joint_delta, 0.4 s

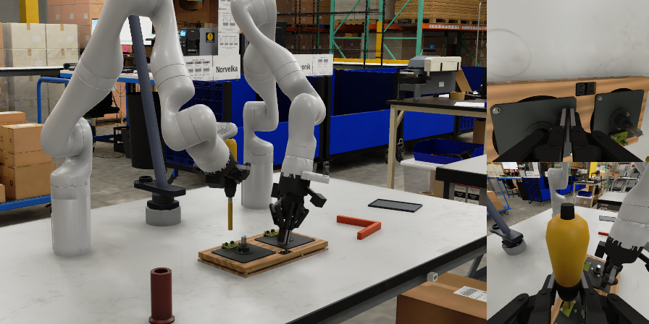R joints 5 40 9 106 -52 86 -26, 376 -101 964, -43 76 -48, 87 50 0, 30. L joints 51 42 31 108 -56 41 18, 439 26 812, 0 -26 -97, 0 -97 26, 4. Camera 1469 -1156 1275, -69 70 -18, 71 71 1

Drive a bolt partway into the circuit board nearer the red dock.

R491513499530503481537470 L499505496503494494506504
